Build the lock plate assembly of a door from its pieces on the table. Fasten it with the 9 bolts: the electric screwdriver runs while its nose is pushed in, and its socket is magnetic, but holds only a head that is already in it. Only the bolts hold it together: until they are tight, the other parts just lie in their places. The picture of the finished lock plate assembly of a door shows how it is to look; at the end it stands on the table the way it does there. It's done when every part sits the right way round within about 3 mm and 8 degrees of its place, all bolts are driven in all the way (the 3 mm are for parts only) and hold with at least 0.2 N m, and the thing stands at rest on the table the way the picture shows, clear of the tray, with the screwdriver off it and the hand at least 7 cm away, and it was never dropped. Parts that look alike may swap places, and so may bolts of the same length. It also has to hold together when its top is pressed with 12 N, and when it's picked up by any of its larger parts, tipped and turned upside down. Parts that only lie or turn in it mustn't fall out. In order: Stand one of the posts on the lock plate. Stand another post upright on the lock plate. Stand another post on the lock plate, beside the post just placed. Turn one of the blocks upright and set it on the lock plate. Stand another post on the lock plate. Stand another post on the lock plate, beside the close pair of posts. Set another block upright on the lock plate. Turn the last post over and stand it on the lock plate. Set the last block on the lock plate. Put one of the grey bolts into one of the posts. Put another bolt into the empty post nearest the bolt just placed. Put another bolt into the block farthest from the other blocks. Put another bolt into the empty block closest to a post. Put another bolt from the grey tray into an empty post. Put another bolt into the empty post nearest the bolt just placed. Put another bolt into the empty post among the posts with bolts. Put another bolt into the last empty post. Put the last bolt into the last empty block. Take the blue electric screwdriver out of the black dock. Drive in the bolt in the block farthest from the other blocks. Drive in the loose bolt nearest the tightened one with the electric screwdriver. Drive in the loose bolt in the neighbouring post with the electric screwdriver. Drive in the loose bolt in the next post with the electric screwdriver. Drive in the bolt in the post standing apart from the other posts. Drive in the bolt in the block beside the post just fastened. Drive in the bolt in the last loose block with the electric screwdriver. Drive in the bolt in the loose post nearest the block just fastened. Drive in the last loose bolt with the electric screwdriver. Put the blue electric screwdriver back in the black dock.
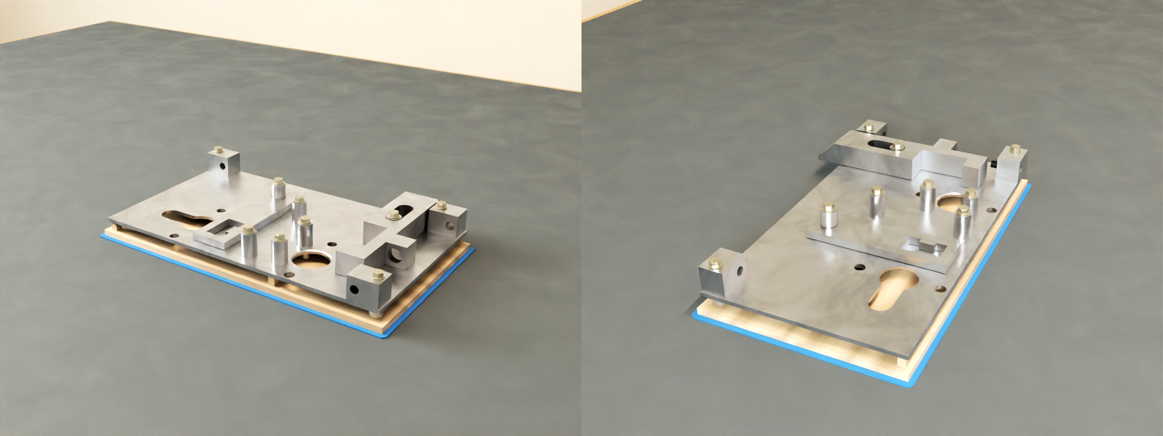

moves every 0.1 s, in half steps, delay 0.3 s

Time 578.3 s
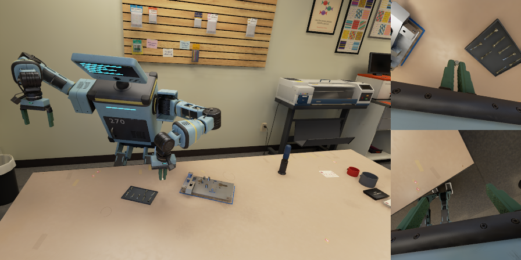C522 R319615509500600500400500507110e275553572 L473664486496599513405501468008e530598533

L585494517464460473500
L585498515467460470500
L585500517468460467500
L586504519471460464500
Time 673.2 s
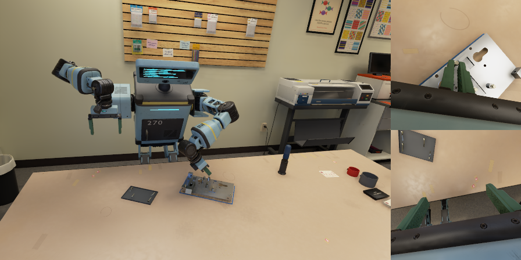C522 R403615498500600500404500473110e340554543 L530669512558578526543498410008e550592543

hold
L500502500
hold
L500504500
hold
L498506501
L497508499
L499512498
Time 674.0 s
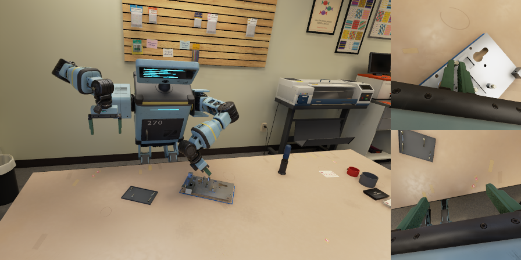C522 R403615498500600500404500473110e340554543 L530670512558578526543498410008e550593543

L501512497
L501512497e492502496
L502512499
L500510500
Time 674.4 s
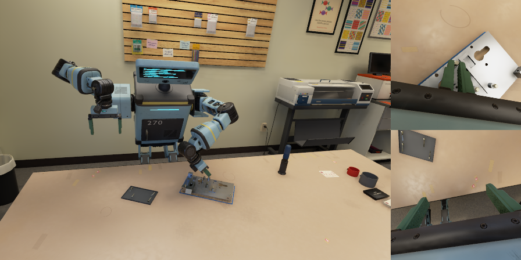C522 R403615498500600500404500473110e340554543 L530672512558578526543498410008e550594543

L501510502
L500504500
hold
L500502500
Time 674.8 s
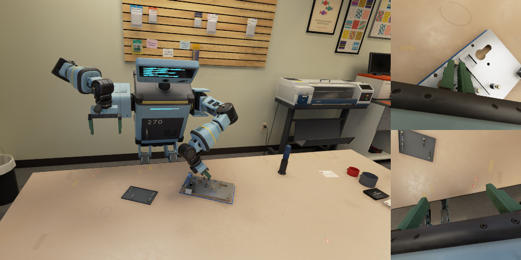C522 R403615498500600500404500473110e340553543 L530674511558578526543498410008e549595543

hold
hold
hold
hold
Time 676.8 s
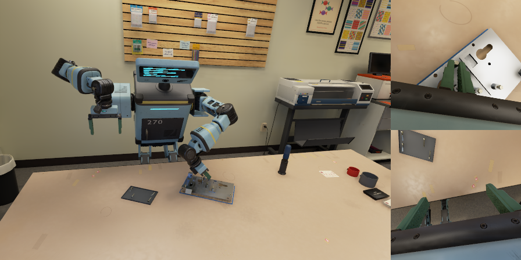C522 R403615498500600500404500473110e340553543 L530675511558578526543498410008e549595543

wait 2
L500500500500500500505
L500500500500500500504
hold
L500492500
L500482500
L503464501
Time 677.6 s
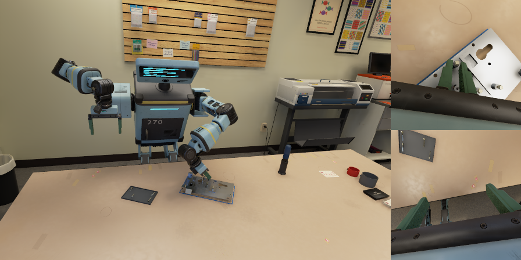C522 R403615498500600500404500473110e340553543 L530675511558578526543498410013e549595543

L503446503500502500540
L510430505499510503540
L523422511498520505540
L535420514497534510540
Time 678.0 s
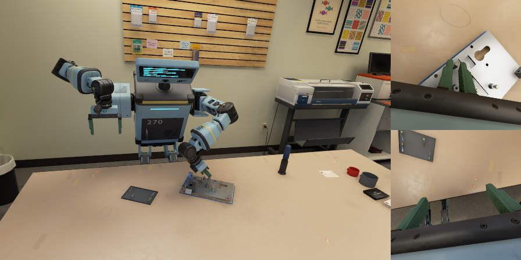C522 R403615498500600500404500473110e340553543 L530671512558578526543498410012e550593543

L544426520499546513540
L545436524499554515540
L541448525499556515530e577462584
L540454526502556516500
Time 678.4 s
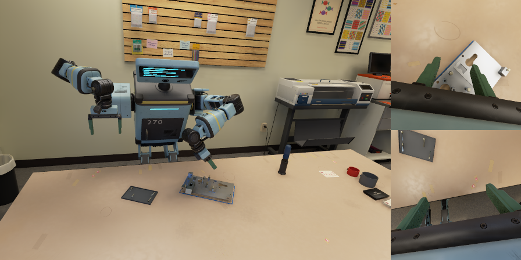C522 R403615498500600500404500473110e340553543 L535655514558580515529498404065e558581550

L542456527504554516500
L545460528506554515500
L544466526506556515500
L541468523508556516500e557534596
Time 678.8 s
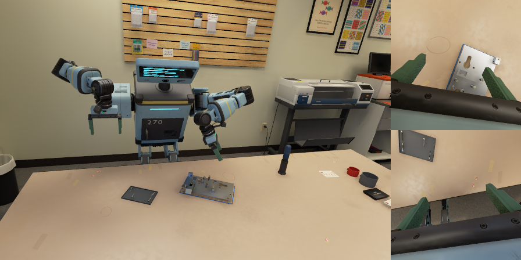C522 R403615498500600500404500473110e340553543 L544642519549587493487499401110e575573568

L540468521509556514500
L543474522513556512500
L543476524512556510500e527538573
L544480526512556510500
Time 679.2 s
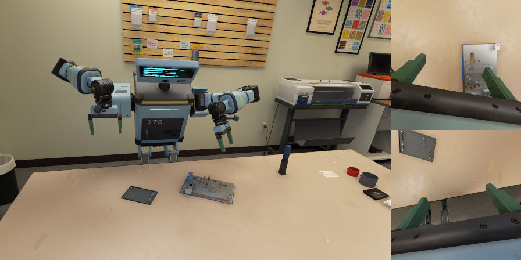C522 R403614498500600500404500473110e340553543 L553634525533592479449499414110e590577590

L544482526514554508500
L541486523513548506500
L537496518512542504500
L531504514510530503500
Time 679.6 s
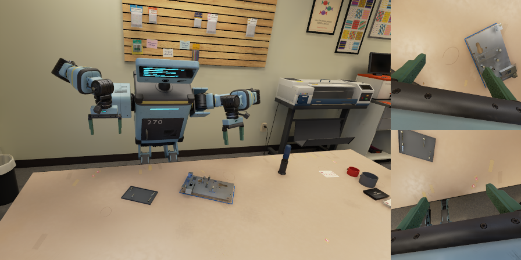C522 R403615498500600500404500473110e340553543 L563629530515596477418500443110e596584607

L523510511504516500500
L513510506
hold
hold
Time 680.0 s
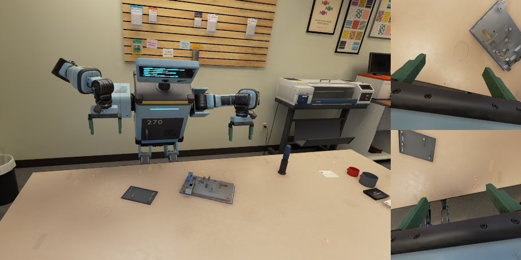C522 R403615498500600500404500473110e340553543 L571628534506598482405500470110e597588613

hold
hold
hold
R497500499500502500500
R492498496499504498500
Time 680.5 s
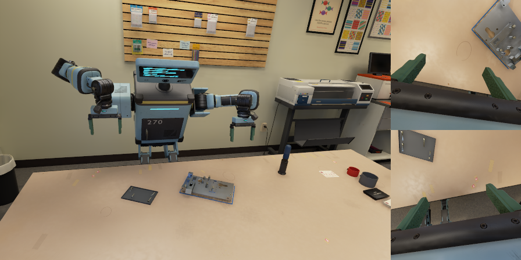C522 R403615498500600500404500473110e340553543 L572629535505598483404500472110e598589615

R485496493500508496500
R478496491502512493500e482508513
R470496488501516491500
R465494487501518491500
R458496486502520489500e470520522
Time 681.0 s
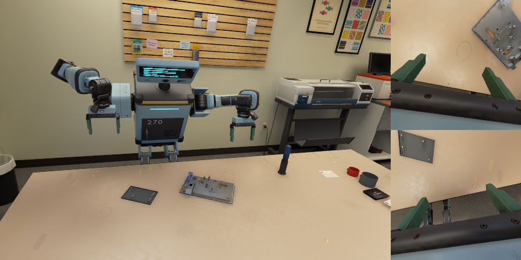C522 R401614497502600500403502477110e339554544 L572629535505598483404500472110e598589615

R454498485503524486500
R449502485504526483500e466532528
R446506486504528483500
R446510486506530481500e461546527
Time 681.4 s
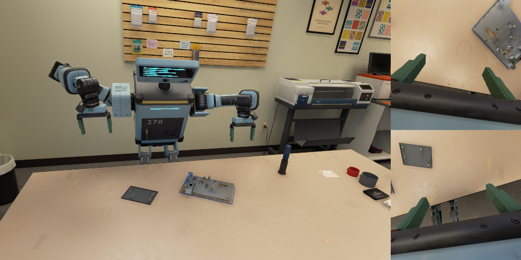C522 R392613494511599500401511491110e333558548 L572629535505598483404500472110e598589615

R446516486509530478500e462550525
R448524487510528475500e465558522
R455532489511528472500
R462540489515526471500e472574511
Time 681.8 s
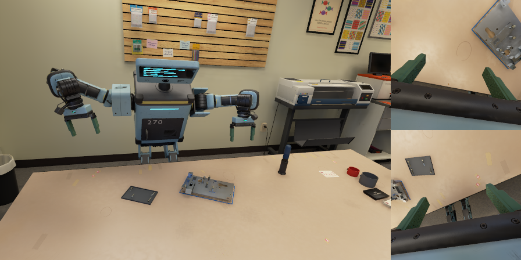C522 R381615491525597501404525513110e325566553 L572629535505598483404500472110e598589615

R470548488517524470500
R482552487518520470500
R500558487521518471500e492582490
R511562485521514471500
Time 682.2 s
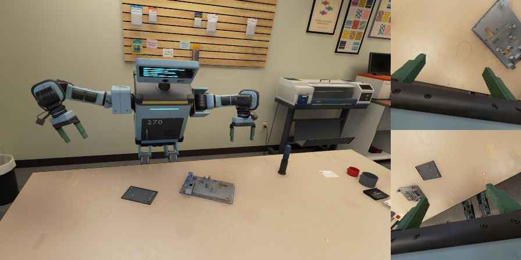C522 R371622488545589503416542535110e317581557 L572629535505598483404500472110e598589615

R528564483523510470500e508586471
R545566483524506472500e518588463
R561558481522500474500e529580453
R574556481524496478500e537570445
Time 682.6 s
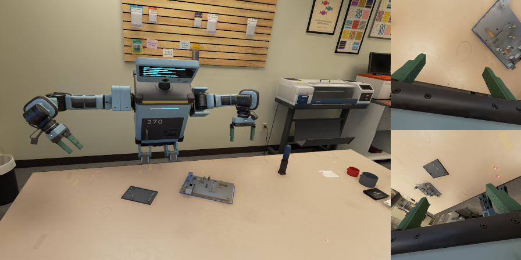C522 R372635485565575509433552552110e316599555 L572629535505598483404500472110e598589615

R587550482523492481500e547560437
R599542484522488485500e554552435
R604532487521486488500e560538433
R610528491519484493500e566528430
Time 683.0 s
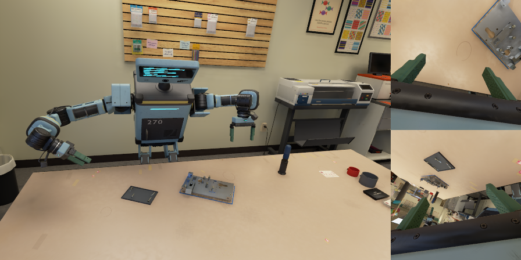C522 R386648481578559522442553561110e321616545 L572629535506598483404501472110e598589615

R609518493516482498500e570514431
R607512496514480503500e575504431
R604506499511480507500e578494434
R601502502508480510500e578484441
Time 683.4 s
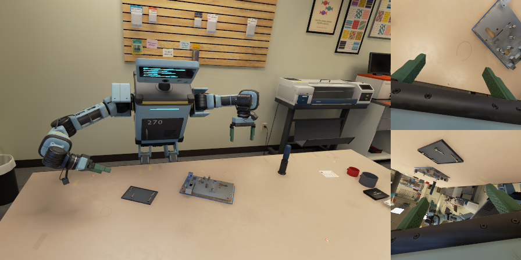C522 R409655479578549539439548562110e335626530 L572629535506598483404501472110e598589615

R593496503504480511500e578474445
R583494505501482515500e576468452
R574492504498484518500e574462457
R567490502496484518500e571458462
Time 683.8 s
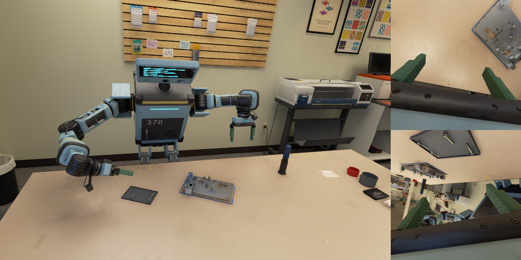C522 R431656479568549555427540555110e352625516 L572629535506598483404501472110e598589615

R558490502496486518500e567458468
R549486501494488519500e561456475
R542486499493490520500e557454481
R535488497490492519500
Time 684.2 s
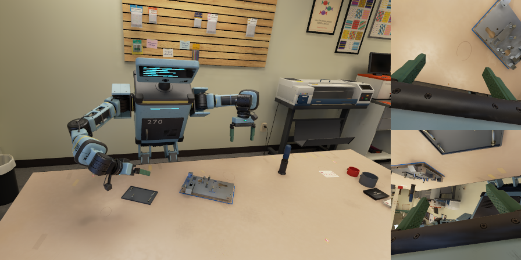C522 R447654480554557562416530545110e368617507 L572629535506598483404501472110e598589615

R529486498491492516500e546460491
R525488497491494516500
R519488495492496514500e535464496
R516492496493496511500
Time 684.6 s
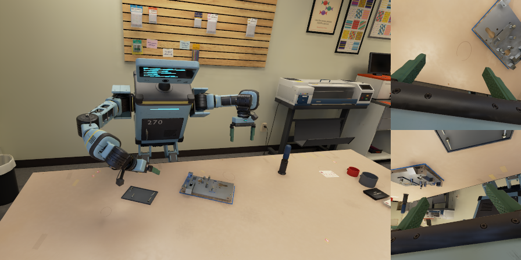C522 R456651479540567562409520537110e380608502 L572629535506598483404501472110e598589615

R511490496493498509500
R507492497494498507500
R504496499e511486500
hold
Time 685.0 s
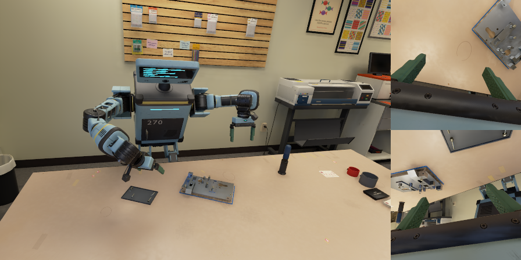C522 R460649479531574559407513533110e388601501 L572629535506598483404501472110e598589615

R502498499498500501500
hold
R500498500500500500500
R500500500
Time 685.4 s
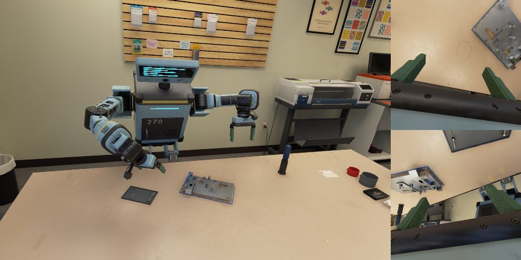C522 R460648478529576558406512532110e391598501 L572629535506598483404501472110e597588615

hold
hold
R500500500500500500460
R500506500500500500460
R500514500500500500460
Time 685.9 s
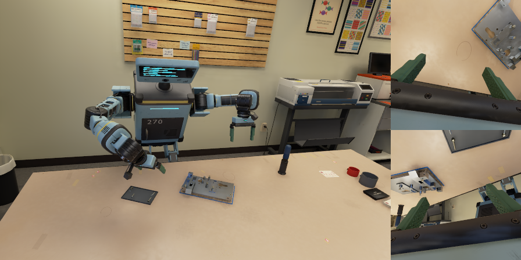C522 R460648478529576558406511532110e391598501 L572629535506598483404501472110e597589615

R498532501500500500460
R496552501500500500460
R497576499500500500464
R500594496
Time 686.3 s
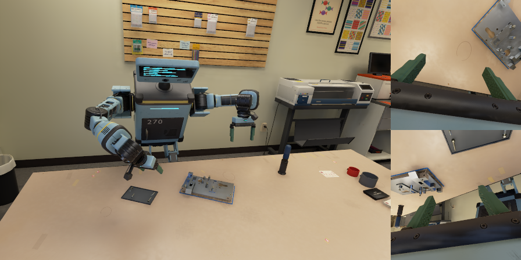C522 R460649478529576558406511532076e391599501 L572629535506598483404501472110e597589615

R502592499e520544501
R503574501
R501550504
R501534504
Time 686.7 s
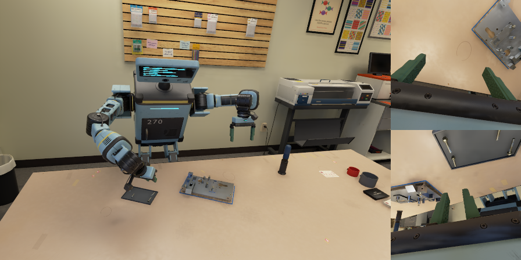C522 R460664478529576558406511532025e393607501 L572629535506598483404501472110e597589615

R500518500
hold
R500500500
hold
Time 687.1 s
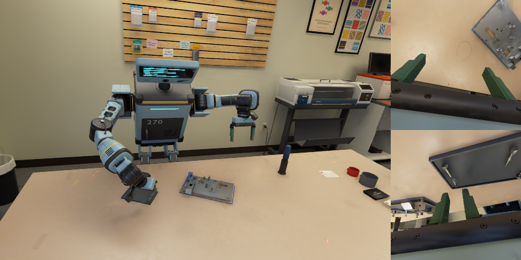C522 R460677479529576558406511532025e395613502 L572629535506598483404501472110e598589615

hold
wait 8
R502502499500500500488
R501506497500502500500
R501510497
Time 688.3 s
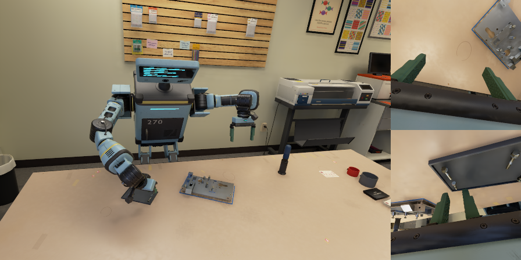C522 R460678479529576558406511532025e395614502 L572629535506598483404501472110e598589615

R499510498500502500500
R500510500
R500512500
R500510500
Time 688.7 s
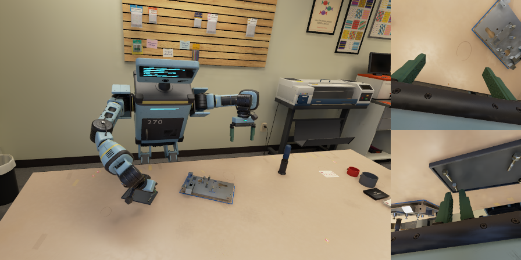C522 R460679478530576558406511533013e396615502 L572629535506598483404501472110e598589615

R500508500
hold
R500504500
hold
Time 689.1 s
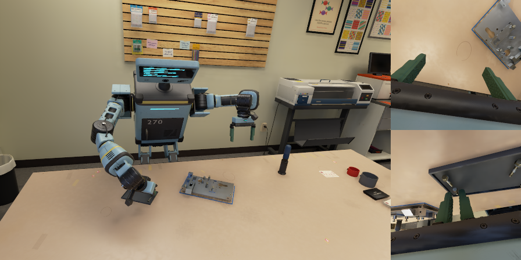C522 R461681478530576557406511534013e396616502 L572629535506598483404501472110e598589615

R500504500
R500504500
R500500500
hold
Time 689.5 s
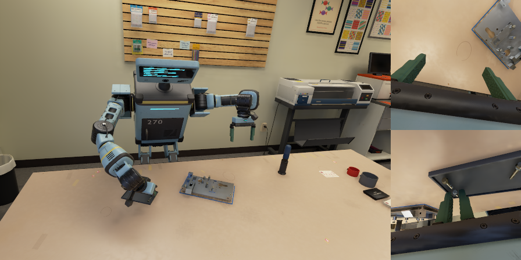C522 R461682478530576557406511534013e396616502 L572629535506598483404501472110e598589615

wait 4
R500500500500500500493
hold
hold
hold
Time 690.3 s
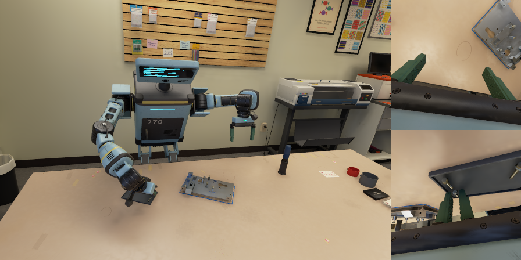C522 R461682478530576557406511534011e396616502 L572629535506598483404501472110e598589615

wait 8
R500498500
R498490501
R501478502
R508464505496498501500
R520454514491492504500
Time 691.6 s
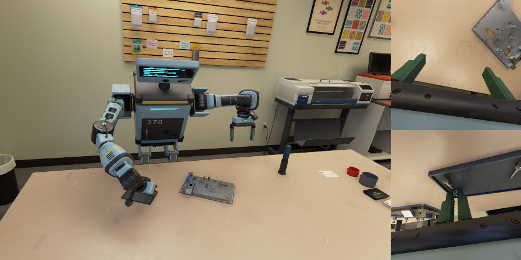C522 R460681478530576558406511534008e396616502 L572629535506598483404501472110e598589615

R539452524479482508500
R555456533468474512500
R563464536459468511500e540434500
R560472535457466510500
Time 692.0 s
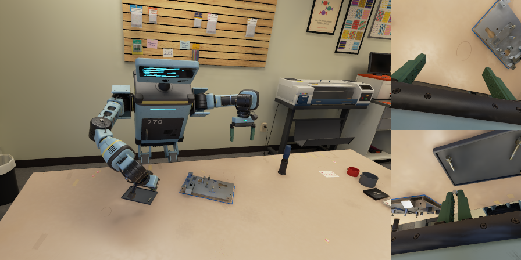C522 R463673480526580554405511529008e395612502 L572629535506598483404501472110e598589615

R562478534455468506500
R562484534455468504500
R561486532455468500500
R561488532454468498500e547450517
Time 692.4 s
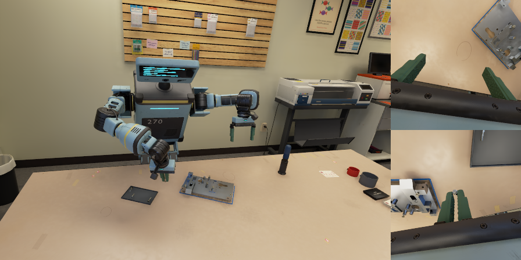C522 R476666488509594532400508503008e402599502 L572629535506598483404501472110e598588615

R561492532455468494500 Le500504500
R565494536455468489500e546458521
R562502539457468488500 Le499510498
R565488537456468485500
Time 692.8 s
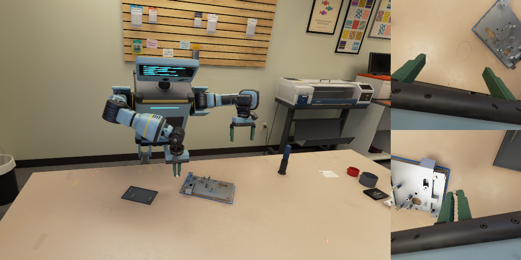C522 R490663495505600499403505476008e412589504 L572628535506598483404501472110e597588615

R563496538459468481500
R563500536460468479500
R563504536461468476500
R563510538465470475500
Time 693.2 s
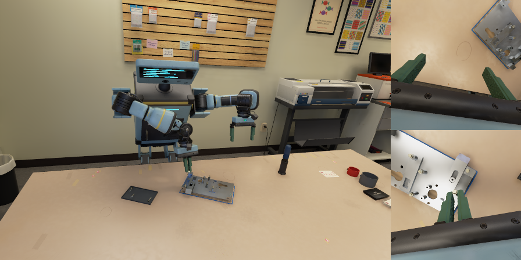C522 R504662503519594470412502453008e422580509 L572629535506598483404501472110e597589615

R558516536474476476500
R549518528482482481500
R532518516489490489500
R515518505
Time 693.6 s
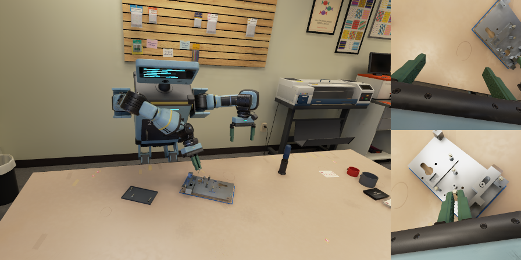C522 R517664511542578453425501433008e431580513 L572629535506598483404501472110e597589615

R504510500
hold
R500500500
hold
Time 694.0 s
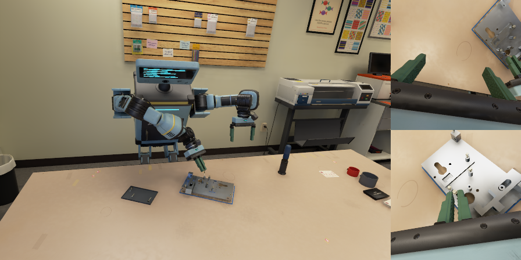C522 R523668514550571451430501429008e436586514 L572629535506598483404501472110e597589615

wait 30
R502504499503500497500
R502506499506500493500
R501506497
R501506497
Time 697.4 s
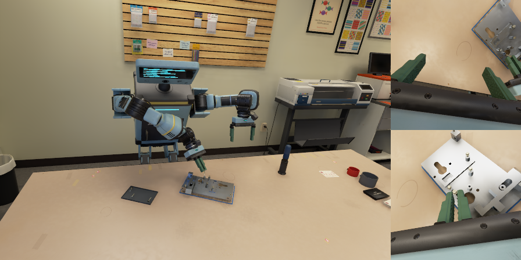C522 R523668514551571452430502429008e436587514 L572629535506598483404501472110e597589615

hold
R502504499
hold
hold
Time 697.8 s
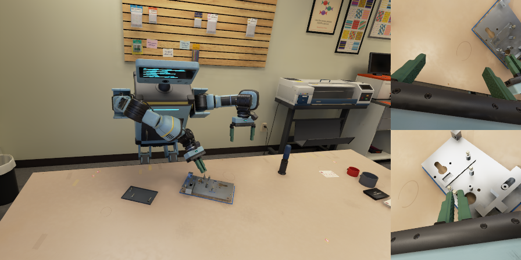C522 R524669514553571453430505429008e435589513 L572629535506598483404501472110e597589615

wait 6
R498502501
hold
R499504498
hold
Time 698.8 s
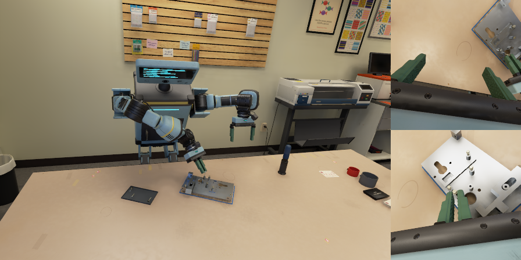C522 R524669513553571453430505429008e435589513 L572629535506598483404501472110e597589615

R500504500
R499506503
R498510501
R500500500
